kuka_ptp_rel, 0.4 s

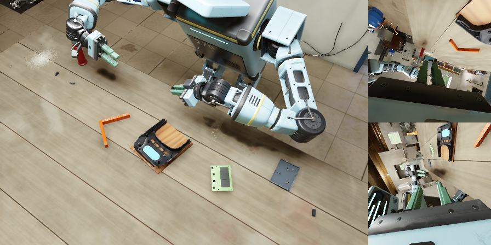R joints 91 84 -62 110 -22 66 5, 423 -279 237, 0 95 -30, 3 -30 -95, 37. L joints 100 45 -72 129 93 -42 -6, 391 -9 195, -2 -87 -49, 99 6 -14, 11. Torso joints 353. Base. Camera 1034 471 1062, -49 -34 -80, -56 83 -1

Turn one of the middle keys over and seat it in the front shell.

R: PTP_REL {A1 -0.82, A2 -4.41, A3 -2.93, A4 8.03, A5 11.35, A6 -12.39, A7 -6.25}
L: PTP_REL {A1 -3.87, A2 -8.10, A3 1.69, A4 -4.79, A5 -1.45, A6 11.68, A7 -6.37}
L: GRIP(9.4)
SET_torso({t1 1.2})
